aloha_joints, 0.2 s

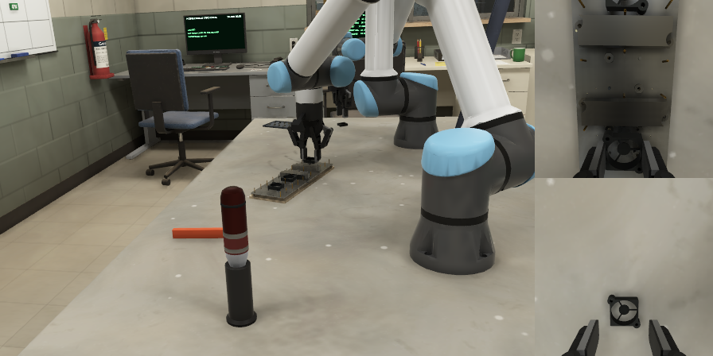R joints -68 0 137 137 90 -97, 322 -707 58, 0 0 -100, -49 87 0, 46. L joints 46 27 103 129 90 -62, 379 -100 55, 0 -1 -100, 95 -31 0, 32. Camera 209 1367 463, 19 -93 -31, -98 -18 -5
[0.797, 0.464, 1.791, 2.260, 1.567, -1.089, 0.37, -1.185, 0.003, 2.399, 2.400, 1.570, -1.698, 0.54]

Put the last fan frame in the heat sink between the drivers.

[0.797, 0.475, 1.798, 2.277, 1.567, -1.083, 0.35, -1.185, 0.051, 2.420, 2.470, 1.570, -1.697, 0.54]
